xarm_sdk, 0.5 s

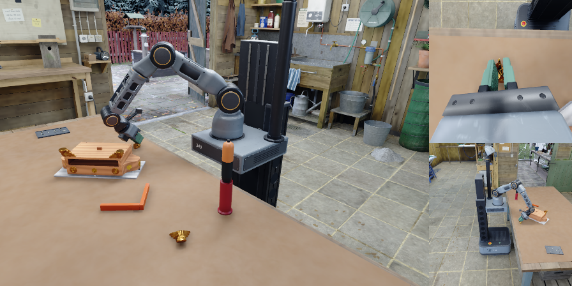R 322 -321 41, -67 -7 -74, -19 98 7, 14. Base. Camera 922 816 549, -64 -66 -39, -73 69 3
arm.set_servo_cartesian([321.9, -321.3, 41.2, 174.4, -41.9, -165.3])
arm.set_gripper_position(125)
base.move(0.0, 0.0, 0.0)

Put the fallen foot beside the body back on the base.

arm.set_servo_cartesian([321.9, -321.3, 41.7, 174.4, -41.9, -165.3])
arm.set_gripper_position(3)
